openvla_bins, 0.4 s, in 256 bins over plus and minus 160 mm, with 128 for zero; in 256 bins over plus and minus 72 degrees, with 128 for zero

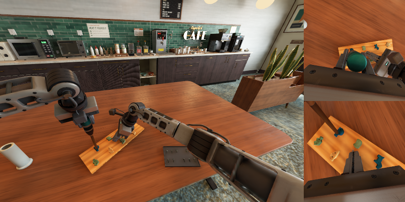R -188 192 543, -58 75 33, -18 -51 84, 2. L -262 87 424, -20 62 76, 86 -25 44, 33. Base. Head -10 31. Camera 463, 0 -86 -51

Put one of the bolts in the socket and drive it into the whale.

128 128 128 128 128 128 11 128 127 128 128 128 128 52 128 128 128 128 128
